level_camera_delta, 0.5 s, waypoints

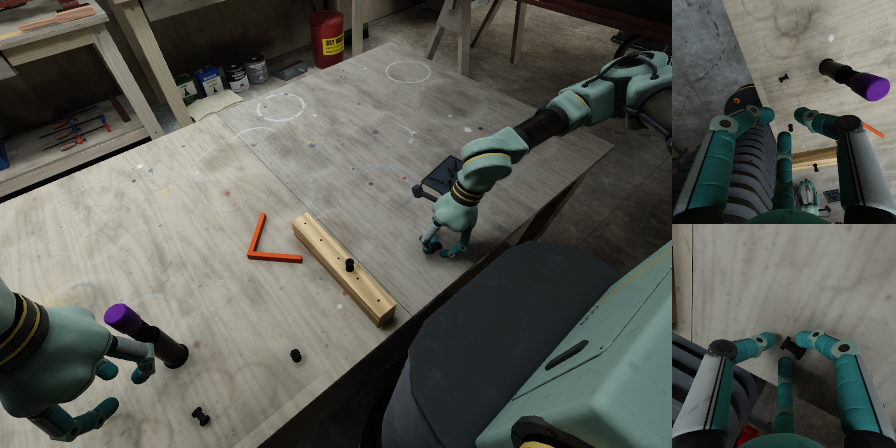R 200 638 428, -24 96 -14, 84 28 46, 29, tips 0 -20 146, 20 12 147, -21 13 147. L -274 402 89, 0 100 0, -81 0 59, 27, tips 0 22 146, 19 -10 146, -19 -10 146. Base. Camera 661, -4 78 62, 100 5 0

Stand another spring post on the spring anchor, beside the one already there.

R499510500516500472486t500505498i494496497m507494497 L499500500500500500501t500500500i500500500m500500500 B500500500
